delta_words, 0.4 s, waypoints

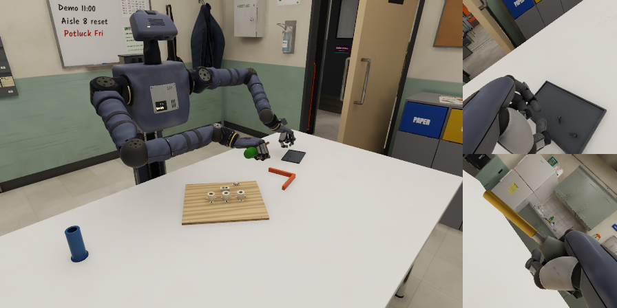R 128 462 951, 50 80 -32, 82 -56 -14, 0, tips 36 63 103, 19 34 72, 6 33 72, -9 28 69, -21 28 68. L 297 571 1365, 17 98 -10, -82 8 -57, 3, tips 18 -34 107, 18 -60 108, 6 -43 75, -10 -40 66, -21 -39 59. Camera 624, 0 41 91, 100 0 0

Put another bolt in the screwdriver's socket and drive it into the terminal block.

R up 1 away 1 tipaway 0t498502499i502510485m499509483r499511480l499511479 L left 6 down 4 away 1 ccw 2 close 1t500500500i500500500m500499500r500500500l500500500
